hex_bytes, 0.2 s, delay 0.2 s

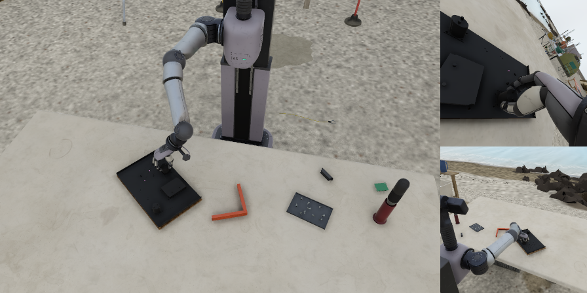R -234 1074 825, 2 100 -1, -99 2 -15, 21, tips 13 22 105, 19 56 105, 5 55 105, -8 36 47. Base. Camera 1125, -1 76 65, 100 1 0

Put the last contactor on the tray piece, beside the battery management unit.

7FF800817800800800EC3800800800800800800800800800800800800800800800
